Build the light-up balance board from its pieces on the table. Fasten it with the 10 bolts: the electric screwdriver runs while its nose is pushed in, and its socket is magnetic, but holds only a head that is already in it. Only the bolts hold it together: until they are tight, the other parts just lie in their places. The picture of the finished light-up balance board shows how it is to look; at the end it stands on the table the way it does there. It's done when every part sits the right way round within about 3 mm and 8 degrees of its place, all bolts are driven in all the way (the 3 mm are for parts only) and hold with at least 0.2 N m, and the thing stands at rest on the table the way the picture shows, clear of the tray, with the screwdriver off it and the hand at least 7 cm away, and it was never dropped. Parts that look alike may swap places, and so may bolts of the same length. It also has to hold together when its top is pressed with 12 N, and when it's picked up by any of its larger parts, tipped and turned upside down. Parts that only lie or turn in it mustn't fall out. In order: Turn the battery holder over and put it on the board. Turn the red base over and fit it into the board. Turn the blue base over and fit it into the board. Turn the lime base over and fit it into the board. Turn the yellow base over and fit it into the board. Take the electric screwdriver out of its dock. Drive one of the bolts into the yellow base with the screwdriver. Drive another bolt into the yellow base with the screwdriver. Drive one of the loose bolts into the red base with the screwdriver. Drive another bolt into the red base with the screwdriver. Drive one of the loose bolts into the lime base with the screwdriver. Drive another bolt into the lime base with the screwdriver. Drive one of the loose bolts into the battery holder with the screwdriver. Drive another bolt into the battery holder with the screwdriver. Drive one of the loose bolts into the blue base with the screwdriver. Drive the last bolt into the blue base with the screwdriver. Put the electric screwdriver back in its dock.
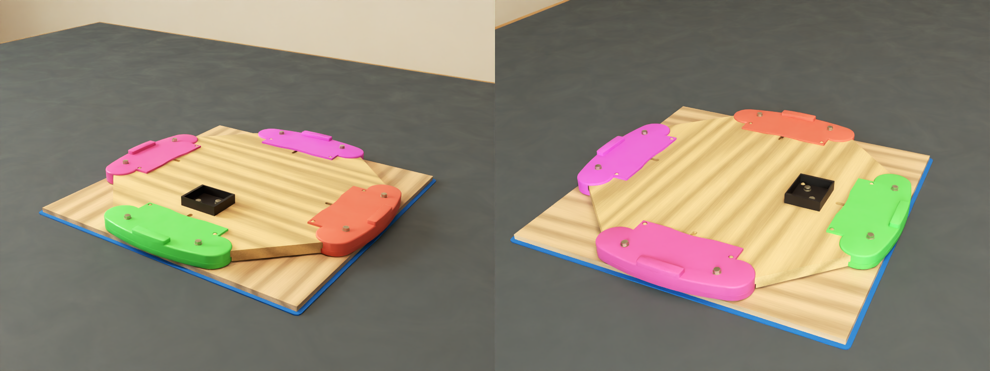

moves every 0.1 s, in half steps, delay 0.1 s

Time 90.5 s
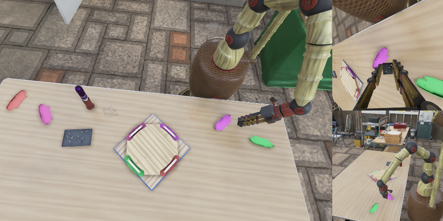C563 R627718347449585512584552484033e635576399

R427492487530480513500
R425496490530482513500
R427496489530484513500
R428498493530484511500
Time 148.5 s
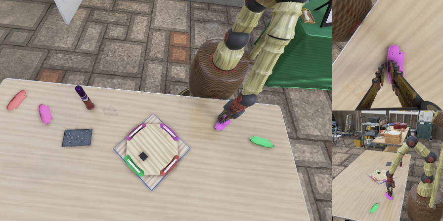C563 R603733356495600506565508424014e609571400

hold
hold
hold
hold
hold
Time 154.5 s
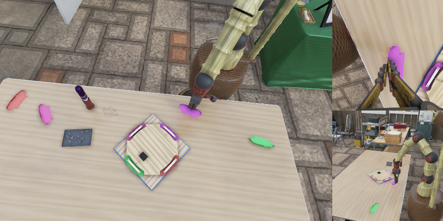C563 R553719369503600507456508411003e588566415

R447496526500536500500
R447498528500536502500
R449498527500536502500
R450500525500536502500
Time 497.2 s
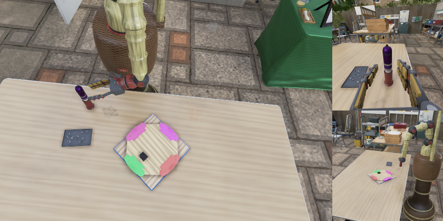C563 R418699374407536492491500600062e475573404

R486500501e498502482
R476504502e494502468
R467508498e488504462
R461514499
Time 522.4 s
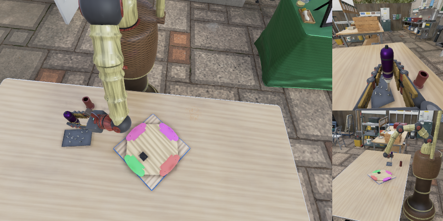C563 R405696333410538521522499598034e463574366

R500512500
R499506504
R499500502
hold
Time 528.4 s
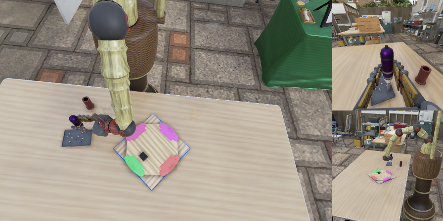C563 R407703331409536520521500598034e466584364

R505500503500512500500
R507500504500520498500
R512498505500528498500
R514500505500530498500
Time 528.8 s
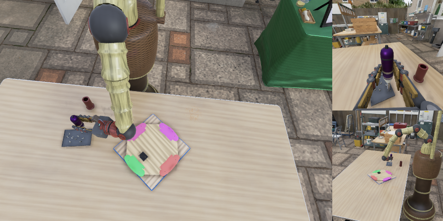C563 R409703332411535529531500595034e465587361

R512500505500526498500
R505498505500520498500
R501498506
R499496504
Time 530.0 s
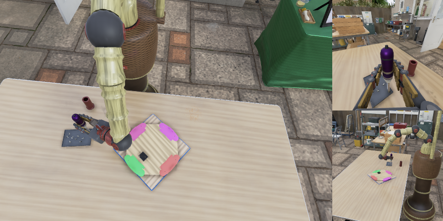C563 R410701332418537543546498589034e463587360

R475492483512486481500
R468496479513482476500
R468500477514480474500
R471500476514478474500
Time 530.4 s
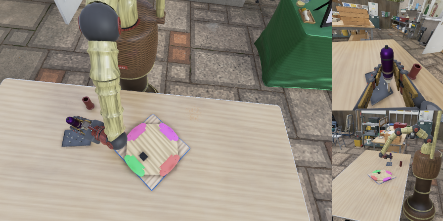C563 R406701328419544539536486592034e460582361

R471504476514478474500
R473506474514478474500
R473510474514478474500
R475512475514478474500
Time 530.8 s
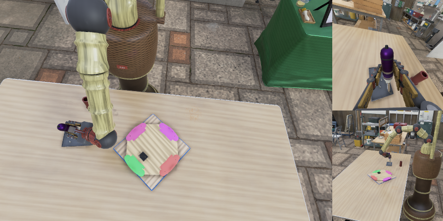C563 R400702323423556532517470594034e454577361

R479512474514478474500
R481512474516480473500
R483514473516480473500
R483516471514478474500
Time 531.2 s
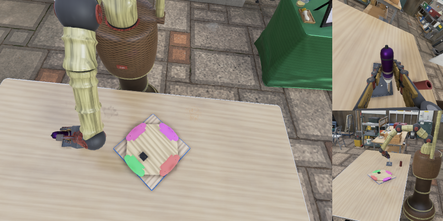C563 R395706317431567527496458591034e448575361

R485516471514478474500
R487518472514478474500
R490520476514478474500
R492520475514480474500
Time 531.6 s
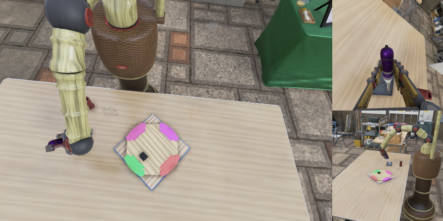C563 R392711310441576526473451583034e442577360

R494522477514480474500
R496524476514478474500
R499524478514478474500
R503524479513480476500
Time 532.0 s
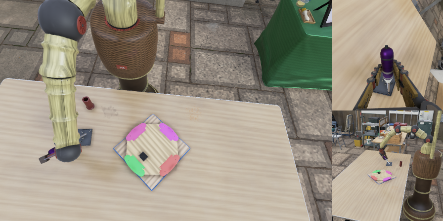C563 R390718304454585527449450570034e435583357

R502520483511484479500
R501514489508488484500
R502508493504492491500
R504502499501496496500
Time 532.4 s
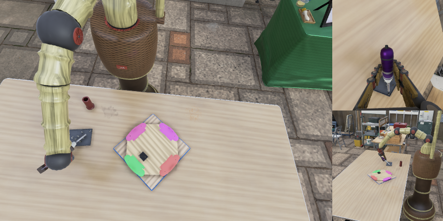C563 R391722300463588529436453561034e433588356

R502496500
hold
hold
hold
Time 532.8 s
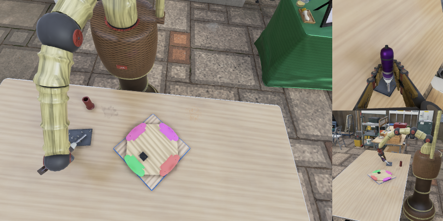C563 R391723300464589528434454559034e432589356

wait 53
R507496502500494500500
R515496502500490500500
R519496503500488500500
R520496505502490500500
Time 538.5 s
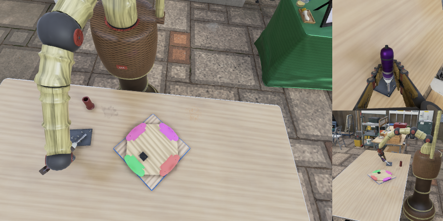C563 R392724300463589527432454557034e434588356

R515500511502494500500
R511502512
R507500513
R505498511
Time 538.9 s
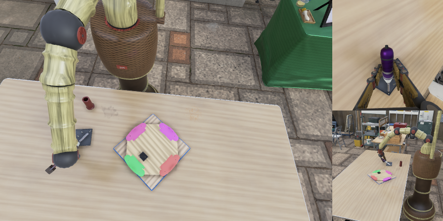C563 R395725301462589526429454553034e436587356

R502496508
R502496508
R504496509
R505496511
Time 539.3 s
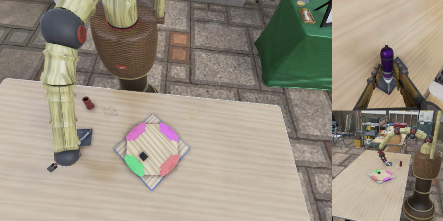C563 R396725303462589526429454553034e436586356

R505496511
R504496509
R504494507
R503494505
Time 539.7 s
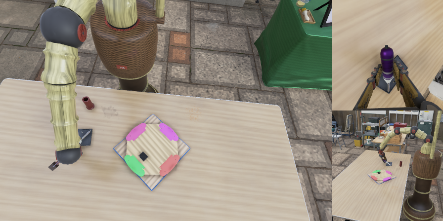C563 R397725304462589526429454553034e436585357

R503494505
R501496506
hold
R501496504
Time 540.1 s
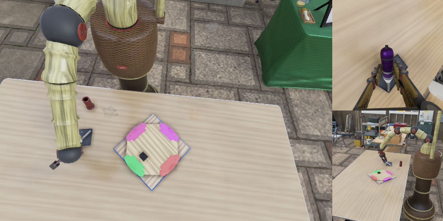C563 R397725305462589526429454553034e437585357

R501496504
hold
R501496504
hold
R500494500
R499492496
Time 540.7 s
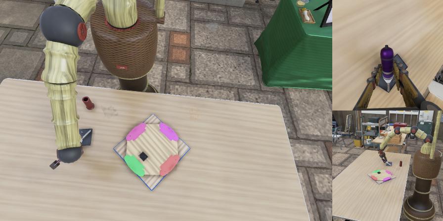C563 R398725305462589526429454553034e437585357

R498490492
R496490491
R495490489
R492490485
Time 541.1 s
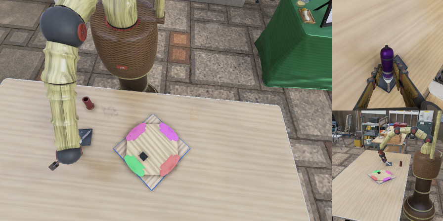C563 R397725304462589526429454553034e436585357

R492488485
R493488487
R494488493
R498492499
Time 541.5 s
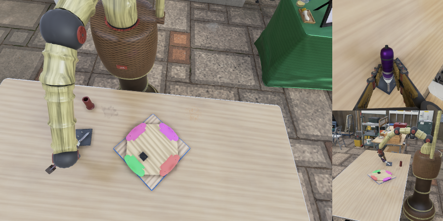C563 R396724300462589526429454553034e436586356

hold
hold
hold
hold
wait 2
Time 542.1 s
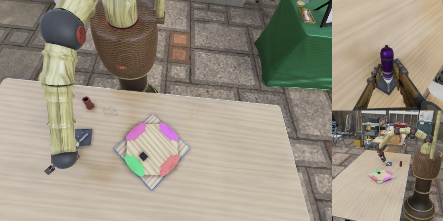C563 R395723300462589526429454553034e436587356

hold
hold
hold
hold
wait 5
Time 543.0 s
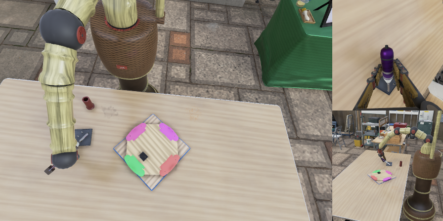C563 R395723300462589526429454553034e436587356

hold
hold
hold
hold
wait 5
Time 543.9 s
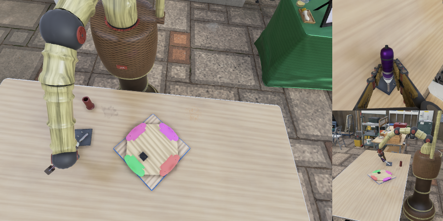C563 R395723300462589526429454553034e436587356

hold
hold
hold
hold
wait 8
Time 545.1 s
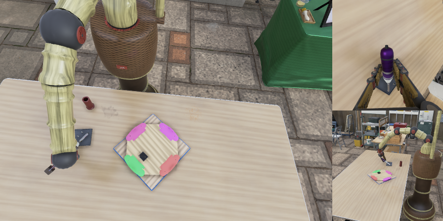C563 R395723300462589526429454553034e436587356

hold
hold
hold
hold
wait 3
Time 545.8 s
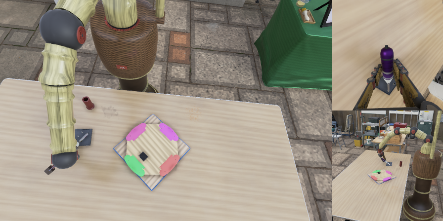C563 R395723300462589526429454553034e436587356

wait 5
R501492504
R503490503499500502500
R510482506495504505500
R516472508494508510500
R526462512491512515500
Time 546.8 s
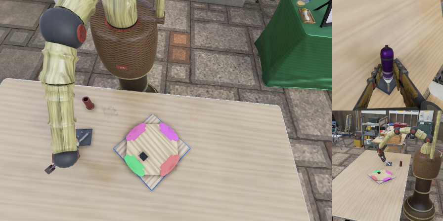C563 R396722300461588525430454555034e436585356

R535454516488516519500
R542450520485518522500
R547450521483520523500
R548452521483520525500
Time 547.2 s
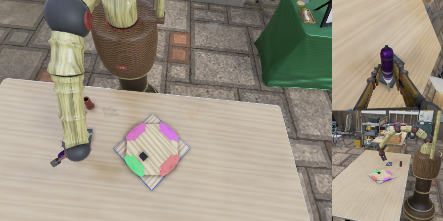C563 R402714303452585521443451566034e444576359

R550456520485520524500
R553458522485522524500
R553460524483522525500
R555462523483520525500
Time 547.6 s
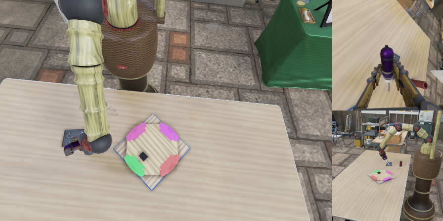C563 R413705307440578519463452579034e455570361

R555464523483520523500
R556466525483522523500
R558466525483522525500
R560468526485520524500
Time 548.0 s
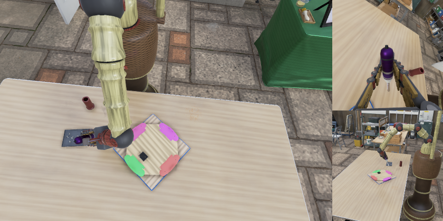C563 R425698312430569519484458589034e467567364

R562472526485520524500
R564476527483522525500
R566480525483522525500
R565480523483520523500
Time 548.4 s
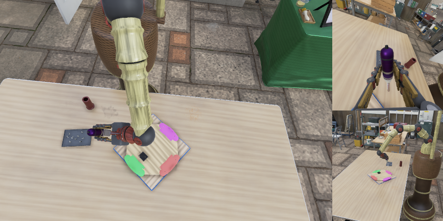C563 R441692318421556524507470595034e481571365

R565484523483520523500
R565486523483520525500
R570492524483522525500
R565498521483520523500
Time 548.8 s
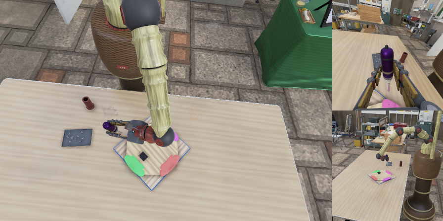C563 R454690322416546529523483596034e489577366

R556508519486516520500
R541514517489512515500
R526516512494508510500
R512512507497504505500
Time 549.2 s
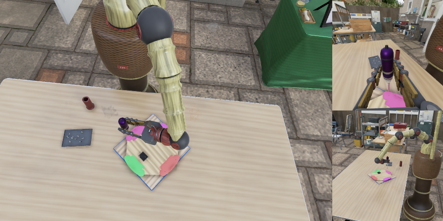C563 R467692325414536535537498593034e499589365

R501508504498502500500
R497504503
R497500503
hold
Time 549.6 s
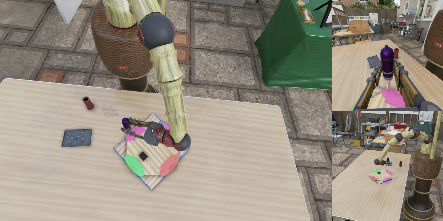C563 R468695326414536536538499592034e499591365

hold
hold
hold
hold
hold
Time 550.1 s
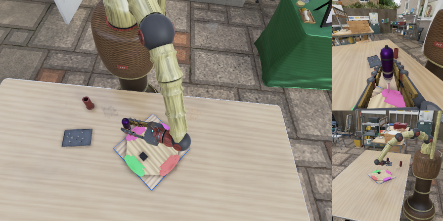C563 R468695326414536536538499592034e499591365

hold
hold
hold
hold
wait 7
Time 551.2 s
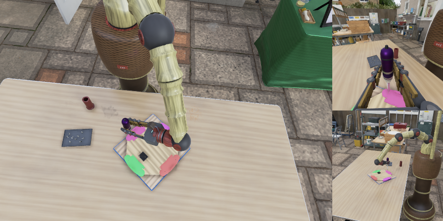C563 R468695326414536536538499592034e499591365

hold
hold
hold
hold
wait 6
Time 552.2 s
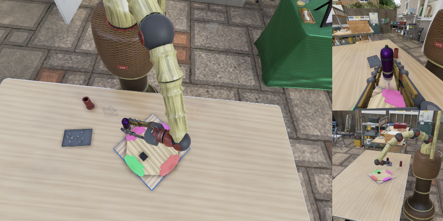C563 R468695326414536536538499592034e499591365

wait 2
R499496502
R499502502
R499506502
R497506503
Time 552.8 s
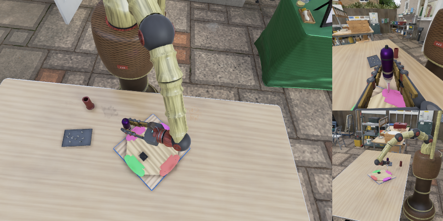C563 R468696326414536536538499592034e499592365

R497504503498500500500
R497502503
R498500500
R498500499
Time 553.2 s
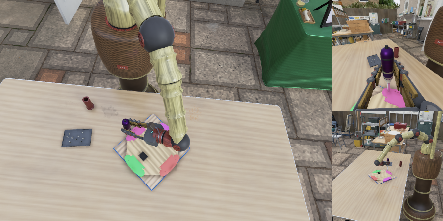C563 R468698326414536536538500592034e499593365

hold
R501498504
R501498506
R498496507
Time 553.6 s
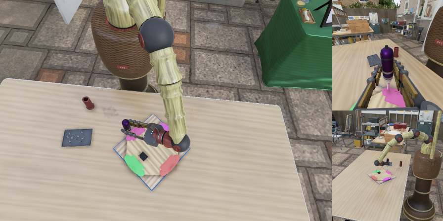C563 R468698326414535536538500592034e499594365

R495494505
hold
R498496500
hold
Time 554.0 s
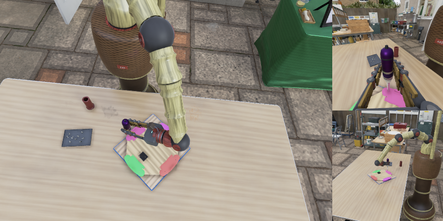C563 R468698326414536536538500592034e499594365

hold
R499494502
hold
hold
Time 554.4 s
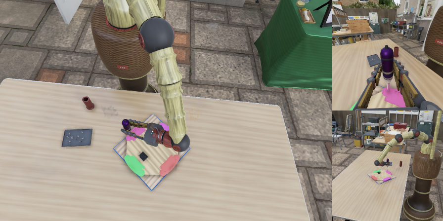C563 R468698326414536536538500592034e499594365

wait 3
R499496502
R499500502
R499502502
R499504502
R499504502
